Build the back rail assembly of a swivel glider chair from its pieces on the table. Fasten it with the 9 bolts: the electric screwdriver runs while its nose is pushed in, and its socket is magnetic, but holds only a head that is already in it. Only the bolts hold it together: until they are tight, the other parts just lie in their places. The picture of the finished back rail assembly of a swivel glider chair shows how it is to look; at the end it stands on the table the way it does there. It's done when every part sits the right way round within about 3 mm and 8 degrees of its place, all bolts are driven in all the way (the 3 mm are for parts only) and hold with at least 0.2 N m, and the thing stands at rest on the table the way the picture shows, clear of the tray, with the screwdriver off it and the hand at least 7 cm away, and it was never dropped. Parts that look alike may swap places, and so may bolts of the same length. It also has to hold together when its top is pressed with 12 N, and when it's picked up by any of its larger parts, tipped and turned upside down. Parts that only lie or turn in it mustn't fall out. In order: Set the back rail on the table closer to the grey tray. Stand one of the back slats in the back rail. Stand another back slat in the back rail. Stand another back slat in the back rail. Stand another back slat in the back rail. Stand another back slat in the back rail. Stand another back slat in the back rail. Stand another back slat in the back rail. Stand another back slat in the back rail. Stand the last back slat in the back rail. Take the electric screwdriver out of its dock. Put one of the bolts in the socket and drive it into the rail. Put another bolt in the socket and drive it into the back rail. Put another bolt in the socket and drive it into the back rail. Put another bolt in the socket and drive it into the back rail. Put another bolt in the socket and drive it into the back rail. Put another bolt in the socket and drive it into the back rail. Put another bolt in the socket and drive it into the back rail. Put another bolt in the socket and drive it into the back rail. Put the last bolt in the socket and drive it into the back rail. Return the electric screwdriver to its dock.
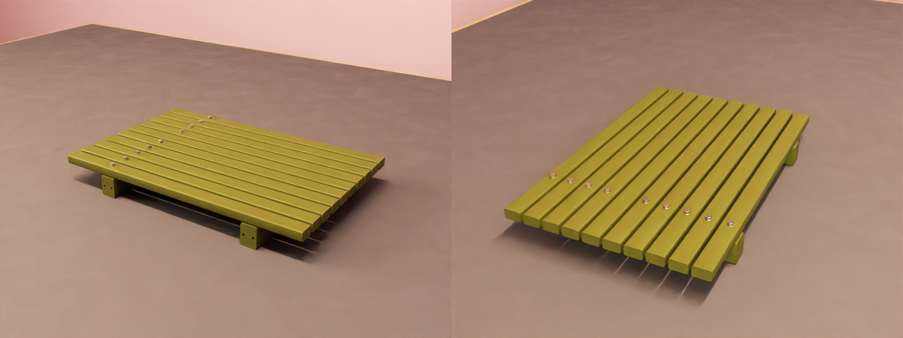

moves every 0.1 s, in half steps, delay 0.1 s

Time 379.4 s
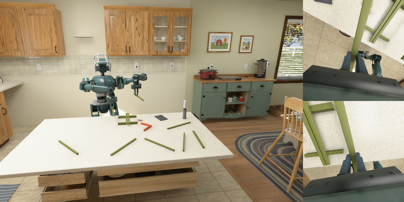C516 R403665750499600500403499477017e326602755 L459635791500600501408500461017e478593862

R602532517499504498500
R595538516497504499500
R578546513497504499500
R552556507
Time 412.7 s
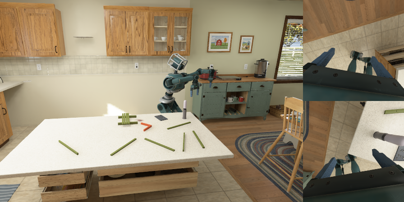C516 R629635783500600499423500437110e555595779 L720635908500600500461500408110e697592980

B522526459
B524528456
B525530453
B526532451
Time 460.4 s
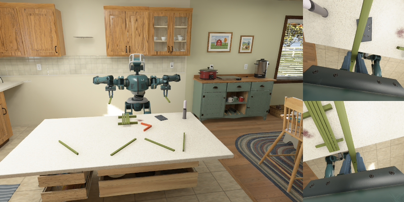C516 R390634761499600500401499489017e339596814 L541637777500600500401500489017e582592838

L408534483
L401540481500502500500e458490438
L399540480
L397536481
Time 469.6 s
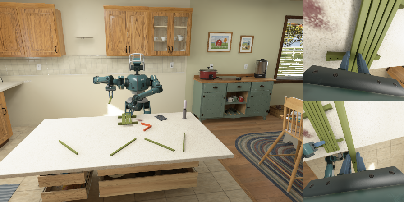C516 R390635761499600500401499489017e339595814 L442686757467594496407466487023e525616793

R507512497 L505482502
R515526493500498500500 L514464502
R526548490500496500500 L525440506
R538568487500496500500 L541426512501500497500
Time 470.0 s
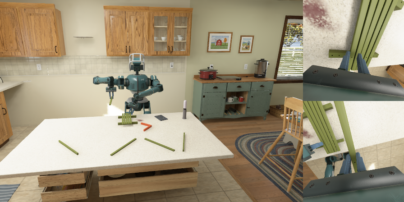C516 R393640760499600500401499488017e340597812 L445678758466594496407466487023e529612794

R549580482500494500500 L565436517501500493500
R554584480497494499500 L588452519500500491540
R554586480497494499500 L602460521502500490540e578462530
R551588481499494498500 L609458523502500490540
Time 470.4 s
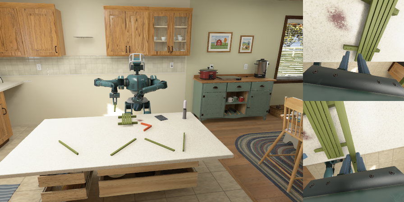C516 R404658756499600500401499484017e346602804 L462666762472596496405471487034e543603798

R544586482e534526464 L607458522504500489540
R536584483499496498500 L605458518503502488540
R522574490 L604460521503502488540
R511564495 L605462522501500488540
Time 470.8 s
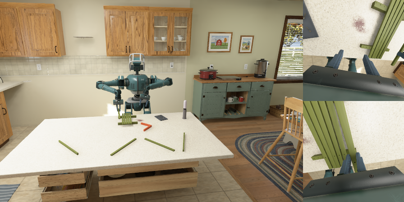C516 R412676753500600500402500481017e352608797 L484658766479598497403479487070e559597808

R504542498498500501500 L604458521501500488540
R499526498 L606460520504500489500
R499512498 L606462520504500489500
L608464521503500488500e548486562
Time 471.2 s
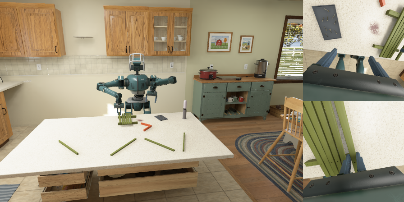C516 R413683753500600500402500481017e354611797 L509648771487599499402487486109e571594820

Re500496500 L608462521501500488500
L608460519501500488500
L605462518501500488500
L599468519504500489500
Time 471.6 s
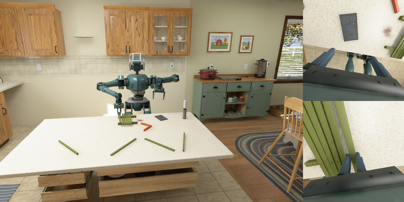C516 R412683753500600500402499481017e354610796 L529641775494600499401494486110e580592833

L586470516502500490500
L569474512503500492500
L548482509502500495500
L528490505500500496500
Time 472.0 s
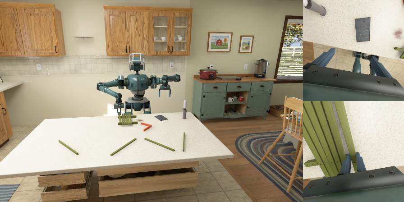C516 R413683753500600500402500481017e354610796 L544635778499600501401499486110e584593840

L512496501
hold
L500500500
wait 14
R503502501
R507510501502500499500
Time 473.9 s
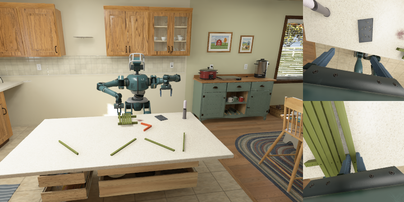C516 R413683753500600500402500481017e354610796 L545635778500600500401500486110e584593840

R508516503504500498500
R508516503
R504512500
R502510499
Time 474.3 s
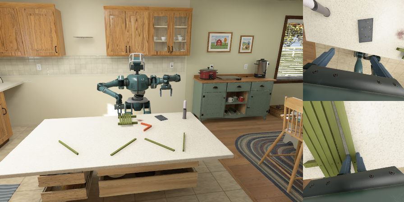C516 R414686753500600501402500481017e355612795 L545635778500600500401500486110e584593840

R500508500
R500506500497498499500
R500504500
R501502502
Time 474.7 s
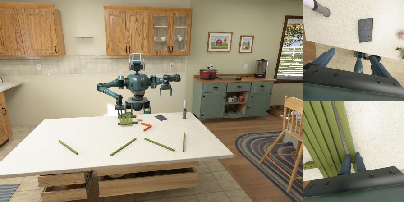C516 R414687753501600500402501480017e355613796 L545635778500600500401500486110e584593840

hold
hold
hold
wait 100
R500500500500498500515
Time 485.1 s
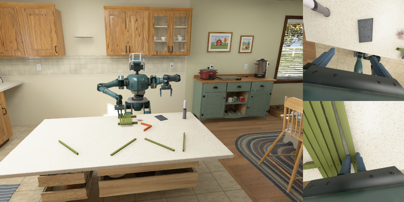C516 R414687753501600500402501480018e355613796 L545635778500600500401500486110e584593840

R500500500500498500506
hold
hold
R500500500503504497500
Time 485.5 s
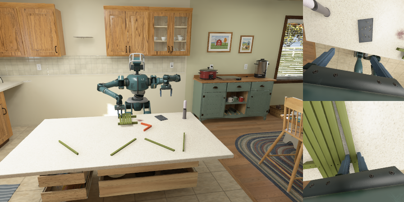C516 R414687753501600500402501480023e355613796 L545635778500600500401500486110e584593840

R498496501502510486500
R496494502504512476500
R499494503505506467500
R500494500506502464500
